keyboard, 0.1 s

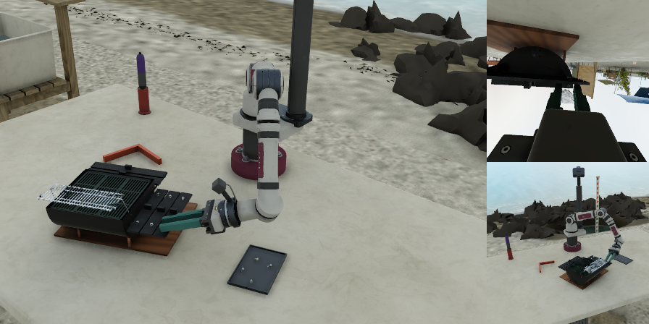R -168 750 1048, -96 26 8, -8 0 -100, 18. Camera 839, 1 49 87, 100 -1 0

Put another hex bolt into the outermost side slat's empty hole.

> r1
